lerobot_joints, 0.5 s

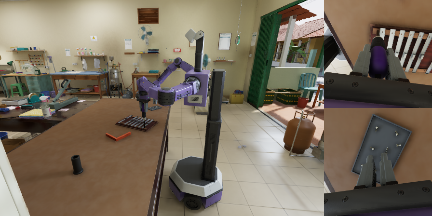R joints 126 31 14 93 -5 -45 99, 522 -257 59, 0 34 -94, 100 0 0, 14. L joints 81 76 103 125 -52 -115 -16, 411 287 175, 1 0 -100, 97 -23 1, 30. Torso joints 712. Base. Camera -65 1325 581, 29 -90 -33, -95 -30 0
{"right_j1.pos": 125.6, "right_j2.pos": 31.2, "right_j3.pos": 13.8, "right_j4.pos": 93.2, "right_j5.pos": -4.6, "right_j6.pos": -45.1, "right_j7.pos": 98.9, "right_grip.pos": 15, "left_j1.pos": 80.9, "left_j2.pos": 75.8, "left_j3.pos": 102.6, "left_j4.pos": 125.1, "left_j5.pos": -51.7, "left_j6.pos": -115.3, "left_j7.pos": -16.0, "left_grip.pos": 32, "t1.pos": 711.6, "forward.pos": 0.0, "left.pos": 0.0, "turn_left.pos": 0.0}

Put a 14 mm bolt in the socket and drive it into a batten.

{"right_j1.pos": 125.5, "right_j2.pos": 31.2, "right_j3.pos": 13.9, "right_j4.pos": 93.1, "right_j5.pos": -4.6, "right_j6.pos": -45.2, "right_j7.pos": 99.0, "right_grip.pos": 15, "left_j1.pos": 81.1, "left_j2.pos": 75.7, "left_j3.pos": 102.5, "left_j4.pos": 125.0, "left_j5.pos": -51.4, "left_j6.pos": -115.5, "left_j7.pos": -16.3, "left_grip.pos": 0, "t1.pos": 711.4, "forward.pos": 0.0, "left.pos": 0.0, "turn_left.pos": 0.0}
